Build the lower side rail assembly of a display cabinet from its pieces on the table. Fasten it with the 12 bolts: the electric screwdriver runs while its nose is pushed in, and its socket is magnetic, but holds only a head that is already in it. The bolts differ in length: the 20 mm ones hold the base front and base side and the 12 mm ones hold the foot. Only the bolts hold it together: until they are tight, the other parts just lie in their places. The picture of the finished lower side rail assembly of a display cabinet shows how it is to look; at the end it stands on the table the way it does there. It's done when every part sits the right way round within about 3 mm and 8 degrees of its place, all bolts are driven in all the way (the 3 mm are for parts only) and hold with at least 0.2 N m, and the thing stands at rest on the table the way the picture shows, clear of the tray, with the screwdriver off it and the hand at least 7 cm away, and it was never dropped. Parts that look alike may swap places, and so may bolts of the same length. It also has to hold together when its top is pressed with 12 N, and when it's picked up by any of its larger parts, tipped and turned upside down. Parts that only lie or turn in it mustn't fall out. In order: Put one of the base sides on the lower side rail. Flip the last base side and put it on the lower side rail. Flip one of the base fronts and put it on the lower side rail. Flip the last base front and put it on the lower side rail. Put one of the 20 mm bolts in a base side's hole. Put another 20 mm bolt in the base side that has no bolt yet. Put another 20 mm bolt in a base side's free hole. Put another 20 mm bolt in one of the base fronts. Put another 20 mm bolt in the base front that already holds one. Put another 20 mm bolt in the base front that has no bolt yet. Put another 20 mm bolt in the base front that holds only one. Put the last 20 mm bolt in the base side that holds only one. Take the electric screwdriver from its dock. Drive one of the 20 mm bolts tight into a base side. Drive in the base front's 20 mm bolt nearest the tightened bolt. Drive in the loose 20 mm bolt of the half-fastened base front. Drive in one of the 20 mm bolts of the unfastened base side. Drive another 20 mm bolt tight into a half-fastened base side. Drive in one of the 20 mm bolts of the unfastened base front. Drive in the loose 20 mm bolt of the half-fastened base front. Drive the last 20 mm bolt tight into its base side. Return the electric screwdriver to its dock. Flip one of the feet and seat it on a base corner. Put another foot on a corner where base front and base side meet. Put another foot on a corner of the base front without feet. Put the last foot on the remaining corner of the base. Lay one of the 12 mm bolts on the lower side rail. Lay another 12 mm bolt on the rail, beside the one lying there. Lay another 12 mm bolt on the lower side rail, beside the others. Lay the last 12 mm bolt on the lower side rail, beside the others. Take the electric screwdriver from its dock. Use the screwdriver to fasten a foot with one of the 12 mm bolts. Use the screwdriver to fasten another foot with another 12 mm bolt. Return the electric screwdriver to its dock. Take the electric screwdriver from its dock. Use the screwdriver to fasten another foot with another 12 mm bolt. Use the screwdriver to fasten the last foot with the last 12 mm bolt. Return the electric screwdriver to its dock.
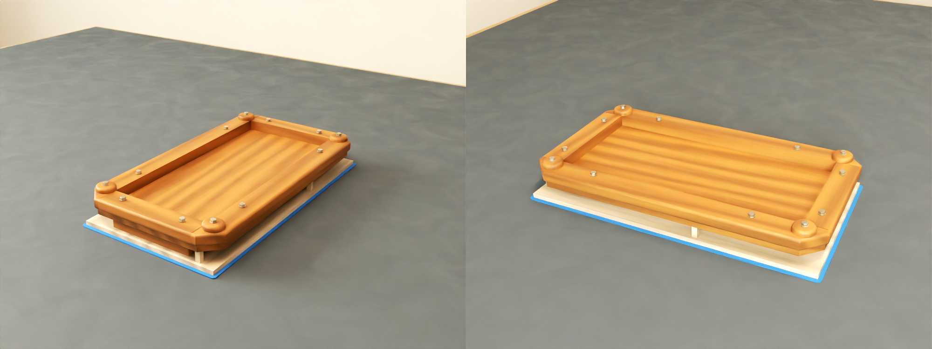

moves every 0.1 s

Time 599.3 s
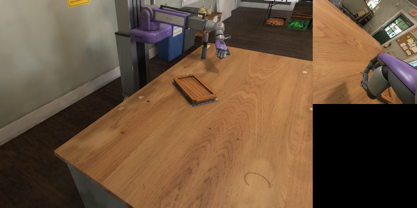C535 R611644593481597484517487402000t518543602i520554603m507533570r492529564l483531557e591595644

R479500451496490511500
R479499451496490511500
R480499451496489512500
R479500451496489512500
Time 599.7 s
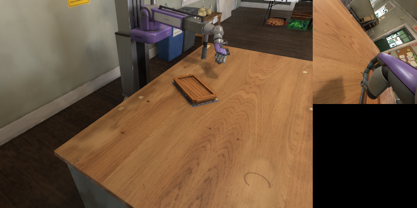C535 R602643573468592476534487407000t518543602i520554603m507533570r492529564l483531557e586597628

R479502451496489513500
R479504452496490513500
R480507452497490513500
R480509452497489514500t501505497
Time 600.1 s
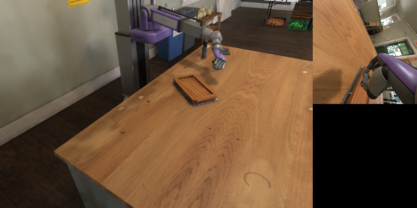C535 R593645552456584467549491413000t518543602i520554603m507533570r492529564l483531557e582600612

R480510453497489514500
R480511453497490513500
R480511452498493511500
R480510452499497509500
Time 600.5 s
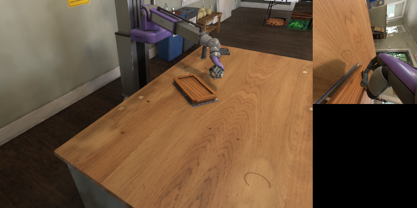C535 R584649532447574459560499420000t518543602i520554603m507533570r492529564l483531557e577606596

R481508455499501505500
R485508465499502502500
R491511479499502500500
R496511490
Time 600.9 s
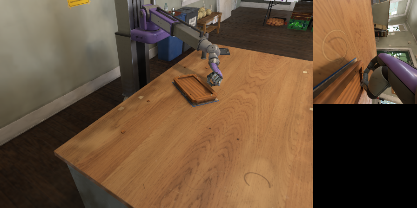C535 R579653520443572460558500419000t518543602i520554603m507533570r492529564l483531557e575610582

R499507497
hold
hold
hold
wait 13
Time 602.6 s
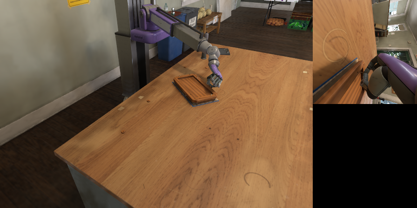C535 R579655519443572460558500419000t518543602i520554603m507533570r492529564l483531557e575612581

Ri501497499
hold
hold
Ri500497498
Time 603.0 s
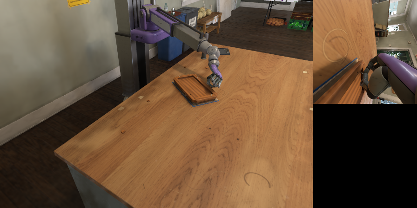C535 R579655519443572460558500419000t518544603i520554603m507533570r492529564l483531557e575612581

hold
hold
hold
hold
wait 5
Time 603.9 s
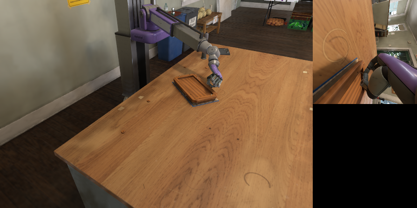C535 R579655519443572460558500419000t518544603i519554603m507533570r492529564l483531557e575612581

R500499501498500503500t500502499
R500500501495500507500m500500501
R501500502492500511500t500501499i500498498m500500502r499501500l501500502
R501501502491500514500t500501499m500500504r499501501l501500503
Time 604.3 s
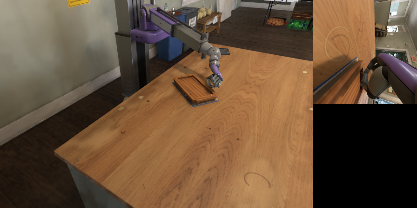C535 R579655519439566457558500419000t518543603i520554603m507533570r492529564l483531557e578615583

R502501502490500514500m500500504r500501502l500500504
R501501501490500514500i500499499m500501504r500500503l500500504
R500501501491500512500t500501500m500501504l500500504
R500503501494500508500r500500502
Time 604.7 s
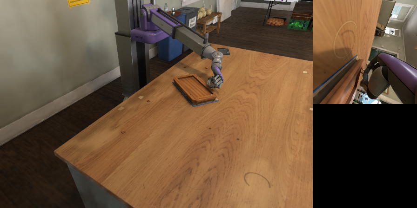C535 R579655519427545448558500419000t518543603i520554602m507533576r492529568l483531561e583623587

R500503501497500504500t500500501m500500503l501500503
Rr500500501
hold
Rm500501501
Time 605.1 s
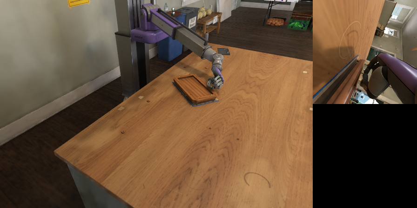C535 R579656520426541447558500419000t518543603i520554602m507533578r492530570l483531563e584625587

Rt500500499r499500500
hold
Rl500501501
Ri500499500
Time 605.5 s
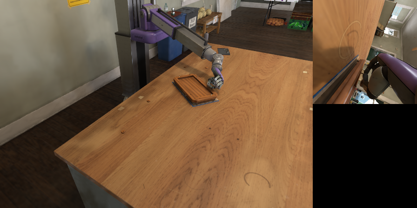C535 R579656520426541447558500419000t518542603i520554602m507534579r491530571l483531564e584625587

hold
R500499501m500500501
R500500501l501500501
hold
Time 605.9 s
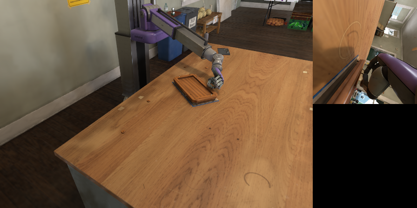C535 R579656520426541447558500419000t518542603i520554603m507534579r491530571l483531564e584625587

R500500500
R500500500
R499501500
hold
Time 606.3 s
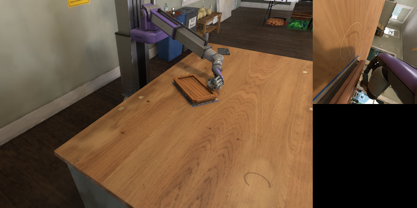C535 R580656520426541447558500419000t518542603i520554603m507534580r491530571l483531564e585626587

hold
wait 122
R500500501r501500500
Rt500499500i500501500r500500501l500500501
Rr499500500l500500499
